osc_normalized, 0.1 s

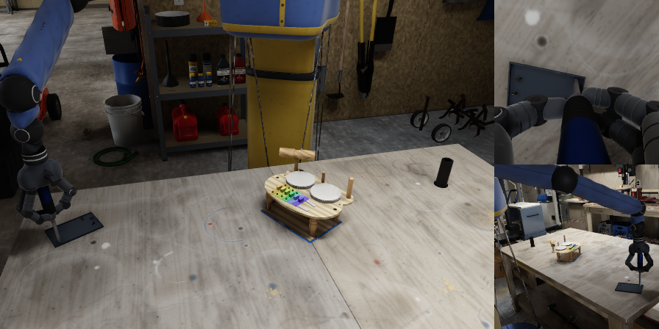R 916 -443 102, 2 0 -100, 91 -42 2, 11, tips 0 -19 157, 15 15 159, -15 14 160. Base. Camera 1640 345 793, -83 -24 -50, -28 96 0

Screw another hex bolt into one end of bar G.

[0.015, 0.004, 0.003, 0.000, 0.000, 0.000, 0.99, 0.000, 0.000, 0.000, 0.000, 0.000, 0.000, 0.000, 0.000, 0.000, 0.000, 0.000, 0.000]
